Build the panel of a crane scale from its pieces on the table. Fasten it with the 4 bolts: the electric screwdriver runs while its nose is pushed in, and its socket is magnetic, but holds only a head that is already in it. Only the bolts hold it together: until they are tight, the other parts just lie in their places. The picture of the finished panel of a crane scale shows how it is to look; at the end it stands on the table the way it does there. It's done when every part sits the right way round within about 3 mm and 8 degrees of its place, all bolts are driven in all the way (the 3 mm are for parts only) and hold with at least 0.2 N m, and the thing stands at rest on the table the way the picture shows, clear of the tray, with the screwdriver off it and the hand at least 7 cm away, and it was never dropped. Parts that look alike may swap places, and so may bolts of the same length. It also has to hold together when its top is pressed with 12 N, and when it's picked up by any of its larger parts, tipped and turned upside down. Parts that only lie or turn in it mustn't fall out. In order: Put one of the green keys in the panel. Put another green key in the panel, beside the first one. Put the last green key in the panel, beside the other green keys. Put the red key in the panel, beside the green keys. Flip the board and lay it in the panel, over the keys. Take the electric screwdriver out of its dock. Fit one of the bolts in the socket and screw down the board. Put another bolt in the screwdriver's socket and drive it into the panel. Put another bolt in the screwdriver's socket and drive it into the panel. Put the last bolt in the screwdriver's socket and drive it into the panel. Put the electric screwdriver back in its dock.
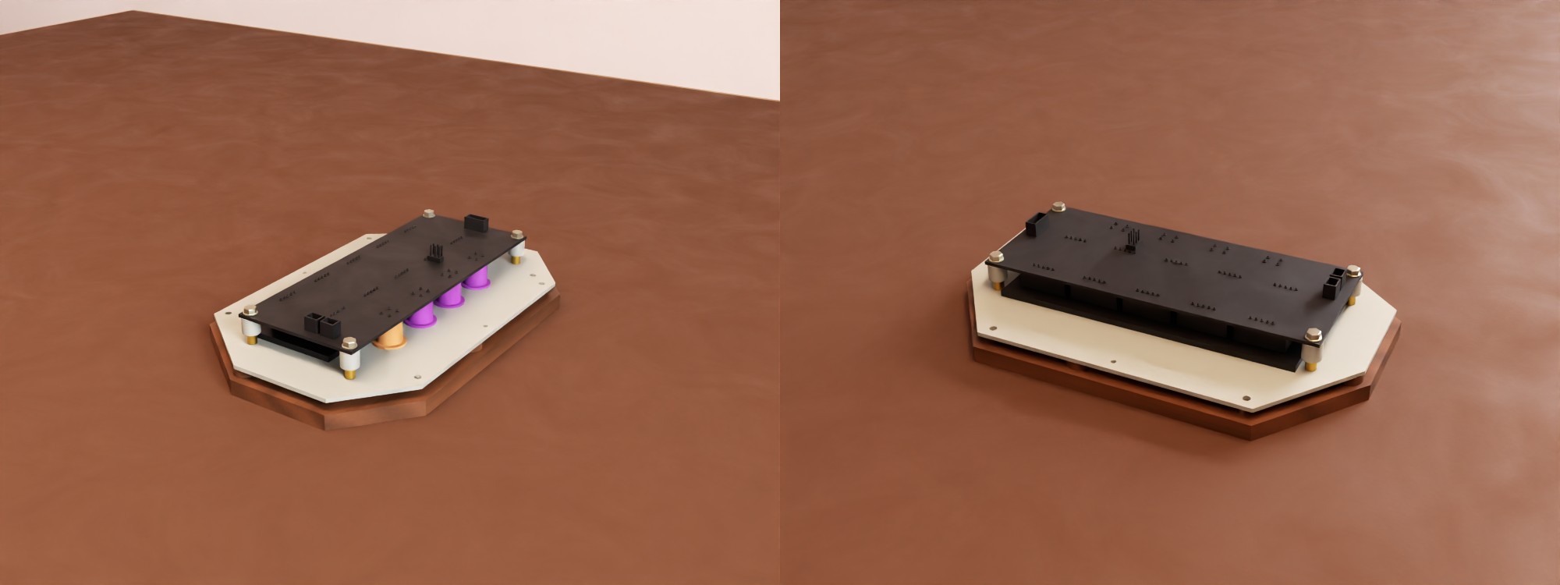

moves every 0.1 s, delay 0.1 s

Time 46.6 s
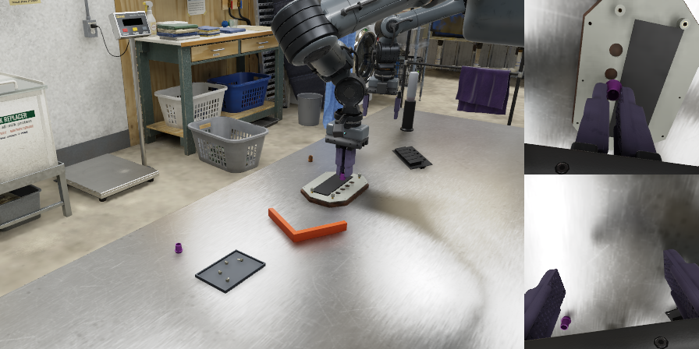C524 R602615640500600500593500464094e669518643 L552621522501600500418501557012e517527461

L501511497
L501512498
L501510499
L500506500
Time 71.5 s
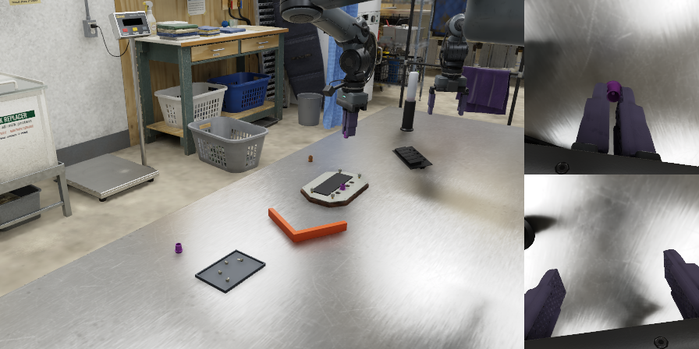C524 R661615648500600500599500488094e723506641 L563612574499600500459500591012e518515524

L492500449500486499500
L491501449500486499500e484498456
L490502450499486500500
L491504451499486500500
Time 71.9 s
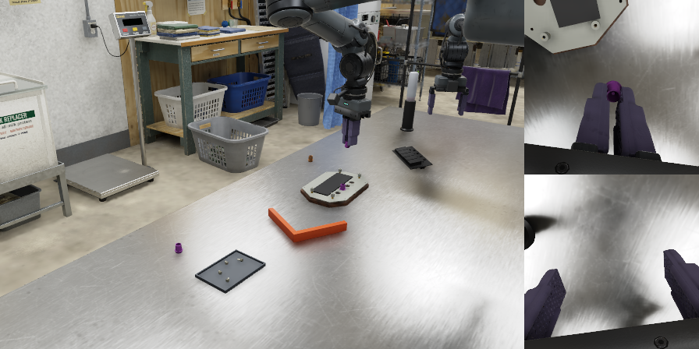C524 R661615648500600500599500488094e723506641 L560613554500600500442500582012e511515505

L492509452500485500500
L492514454500485500500
L493520461500485500500
L494523471500487500500
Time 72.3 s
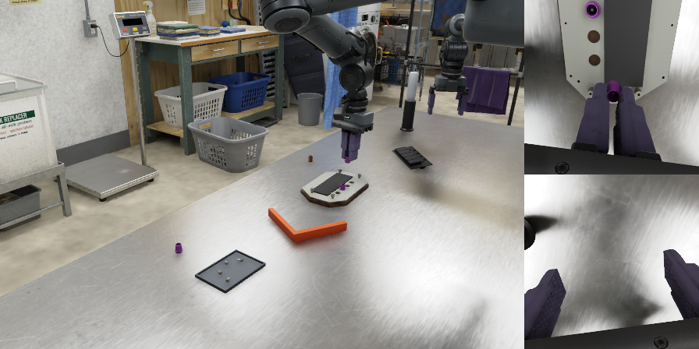C524 R661615648500600500599500488094e723506641 L557617533500600500425500567012e510517484

L497523484500492500500
L500518495500496500500
L501510500e501502503
hold
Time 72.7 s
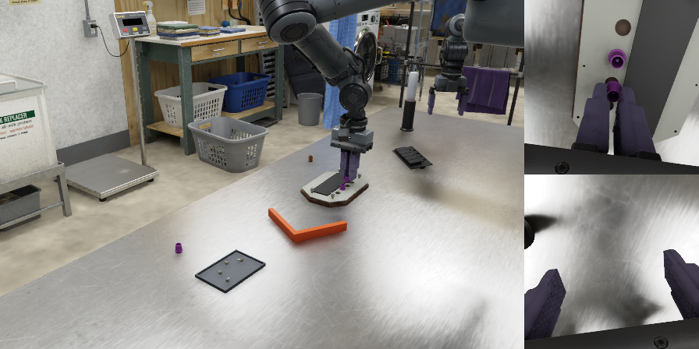C524 R661615648500600500599500488094e723506641 L556626527500600500418500558012e511520480

L500501500
hold
hold
hold
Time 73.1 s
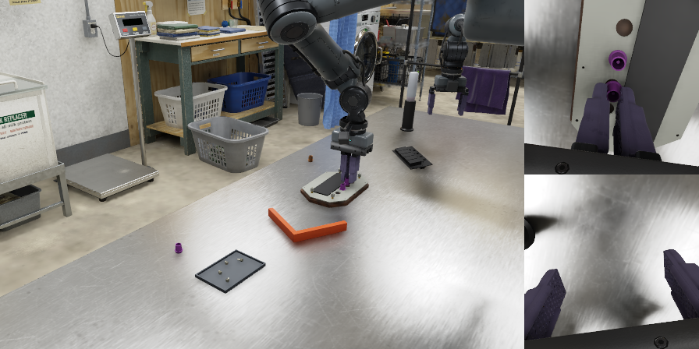C524 R661615648500600500599500488094e723506641 L556627527500600500418500558012e511520481

hold
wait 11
L500501500
L500502500
L501503500
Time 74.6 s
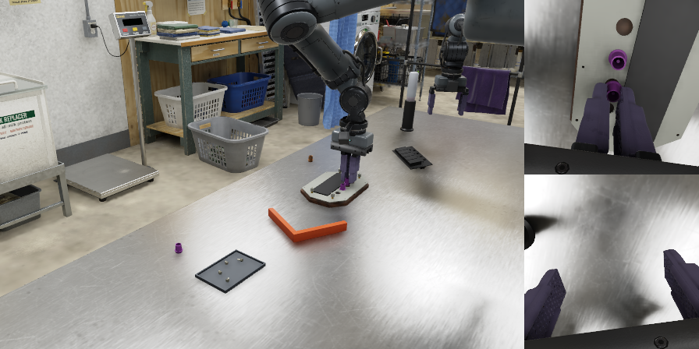C524 R661615648500600500599500488094e723506641 L556627527500600500418500558012e511520481

hold
hold
L500501501
hold
L501502501
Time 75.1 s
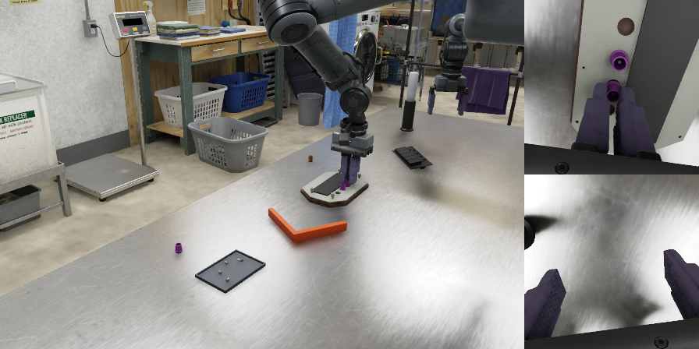C524 R661615648500600500599500488094e723506641 L556628527500600499418500558012e511520481

L501503500
L501503501
L501503501
hold
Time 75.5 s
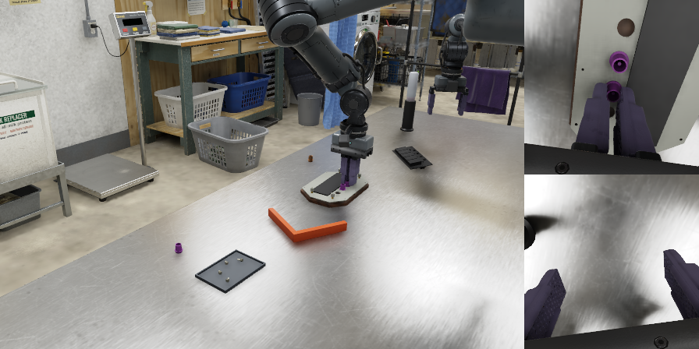C524 R661615648500600500599500488094e723506641 L556629527499600499418500558012e511521482

hold
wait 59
L501502501500500500515
L501502501500500500506
hold
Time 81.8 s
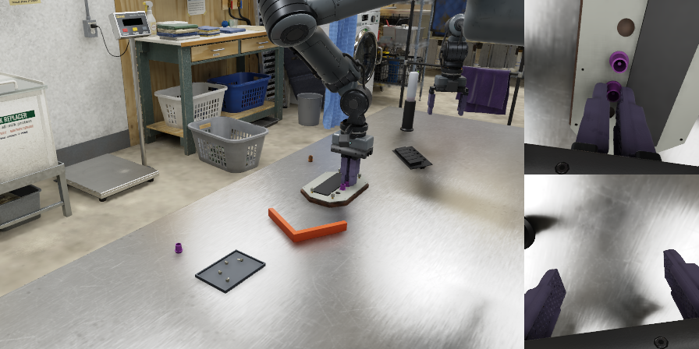C524 R661615648500600500599500488094e723506641 L556629527499600499418500558012e511521482

hold
hold
hold
hold
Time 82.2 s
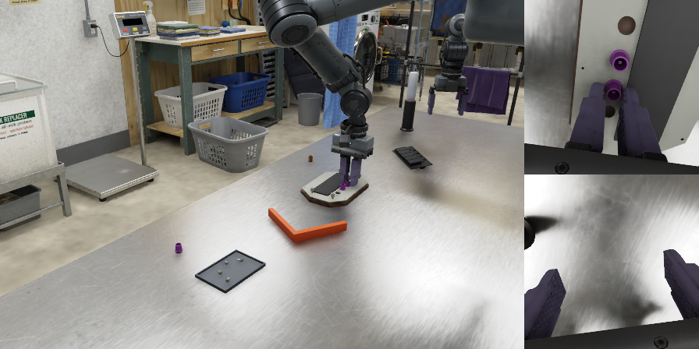C524 R661615648500600500599500488094e723506641 L556629527499600499418500558018e511521482

L499491499500499499500
L497479497500498499515
L485474488500497500500
L471475477500495500500
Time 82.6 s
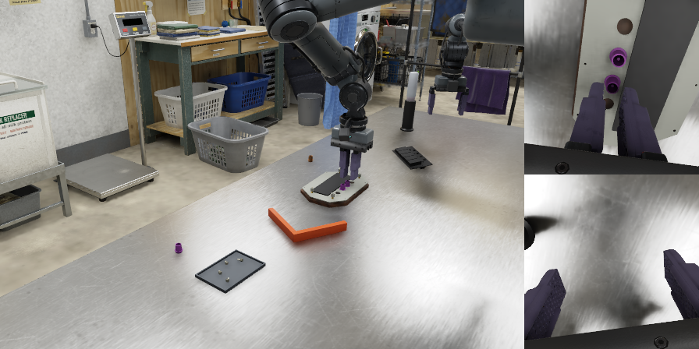C524 R661615648500600501599500488094e723506641 L552620524500600500416500555018e511516476

L464479471500494500500
L461484470500494500500
L461489471500495500500
L461492470500495500500
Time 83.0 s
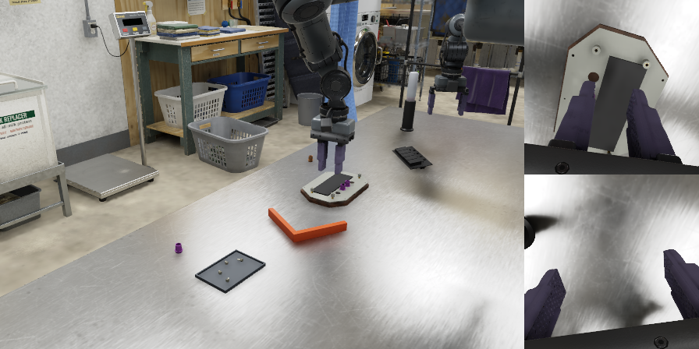C524 R661615648500600500599500488094e723506641 L535614510500600500412500547033e516506452

L461494469500495500500
L460495469500495500500
L459496470500495501500
L459496471499495501500
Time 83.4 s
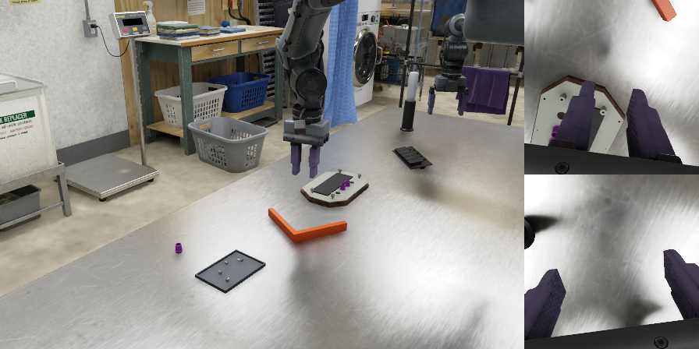C524 R661615648500600500599500488094e723506641 L520612498500600500409500541033e525500437

L459497471499495500500e513497483
L459499470500495500500
L458501470500495500500
L458501472500495500500
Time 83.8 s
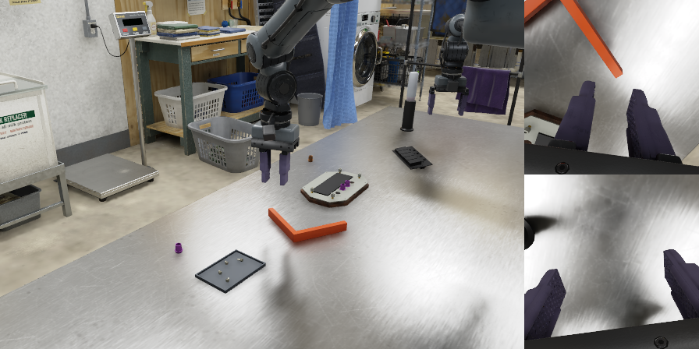C524 R661615648500600500599500488094e723506641 L502611484501600500406501534033e529499432

L457502473500495500500
L458503471500495501500
L459504470500495501500
L459504469500495500500
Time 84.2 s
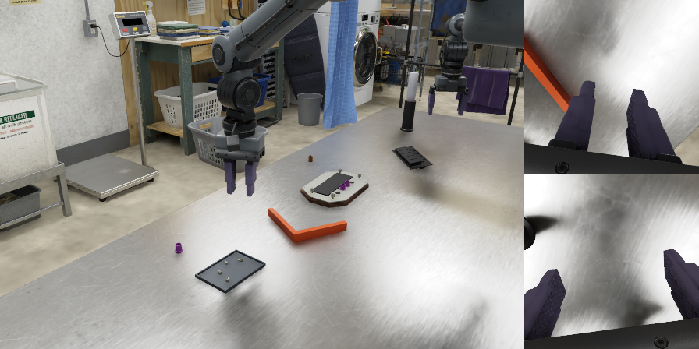C524 R661615648500600500599500488094e723506641 L481612470501600500403501526033e528499433

L458505469500495500500
L459507470499495501500
L463511472499494501500
L467515474500494500500e484510525
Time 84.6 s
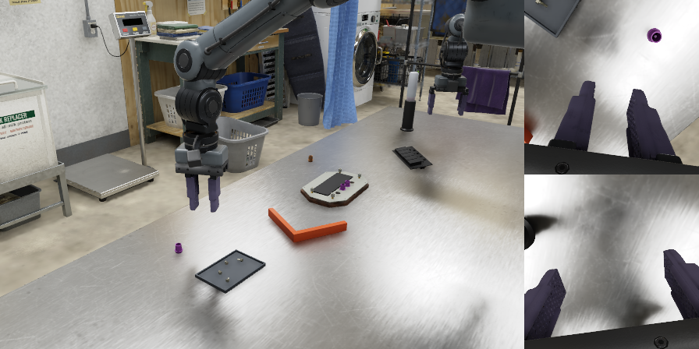C524 R661615648500600500599500488094e723506641 L466615458501600500402501518033e523502440

L475518480500495500500
L483519488499496501500
L493515494
L498506498500499501500
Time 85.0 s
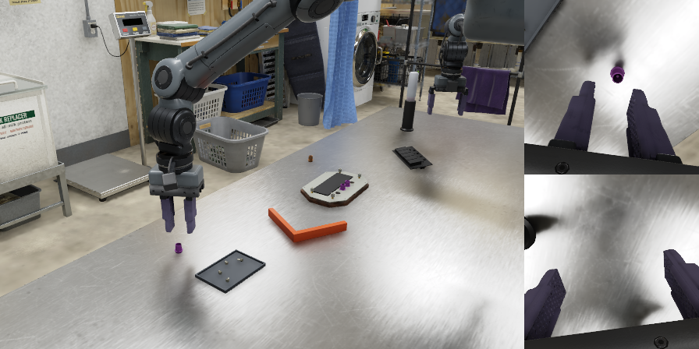C524 R661615648500600500599500488094e723506641 L458623452501600500401501512033e518507449

hold
hold
L500500501
hold
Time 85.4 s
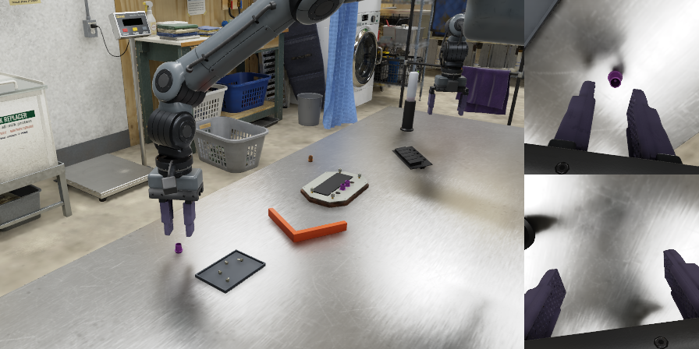C524 R661615648500600500599500488094e723506641 L458623452500600500401500512033e518507449

hold
hold
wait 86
L499505501
L498514502
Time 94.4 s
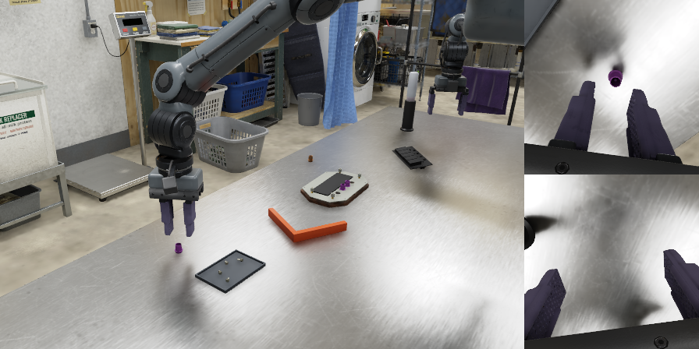C524 R661615648500600500599500488094e723506641 L457625452500600500401500512033e518508449

L499519502
L500518500
L500512499
hold
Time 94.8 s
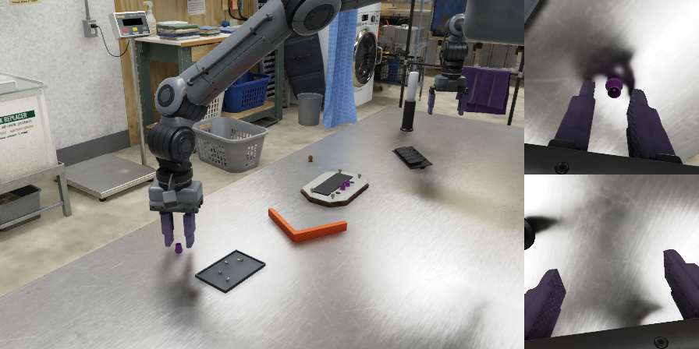C524 R661615648500600500599500488094e723506641 L457631452500600500401500512033e516513454

hold
L500500500500500500468
hold
hold
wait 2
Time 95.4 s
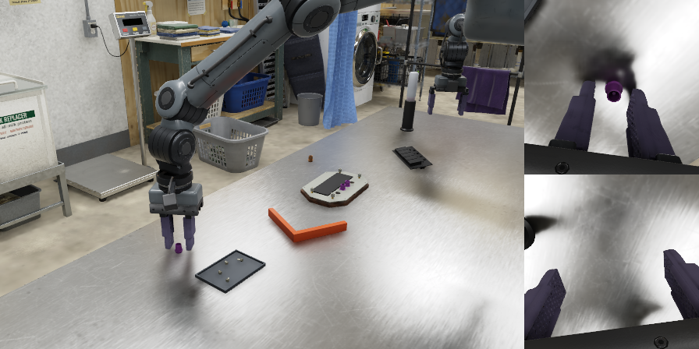C524 R661615648500600500599500488094e723506641 L457631452500600500401500512013e516513454

L500500500
hold
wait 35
R499500499 L500498500
R494500492 L500488501
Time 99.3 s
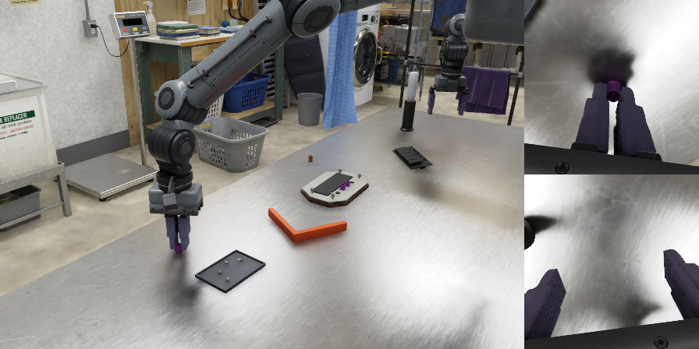C524 R661615647500600500599500488094e723506641 L458630452501600500401501512012e516513454

R488499484 L502477503
R482499476500501500500 L508472511
R479499472500502500500 L517473521
R479498473 L524478530
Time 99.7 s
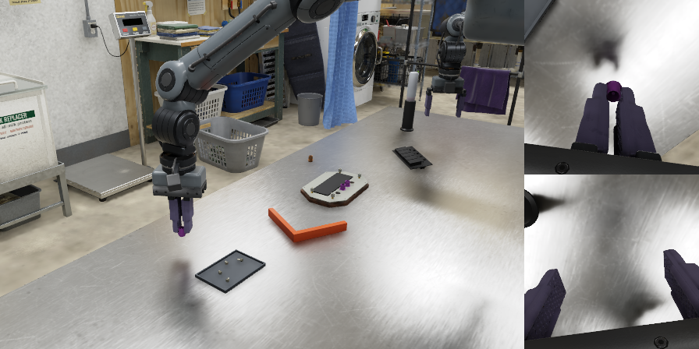C524 R653614637500600501599500486094e717507643 L463619459500600499401500512012e520504445

R481499475500501500500 L527484534
R485500481 L526487533
R489501487499501500500 L523489529
R494501493 L518491523
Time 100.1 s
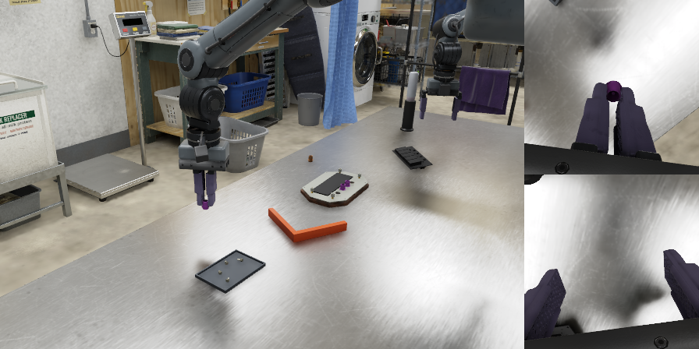C524 R647614629500600500599500485094e710510645 L472613471500600499401500512012e523500440

R499500498500500500500 L512493517
L507496508
hold
L500500500
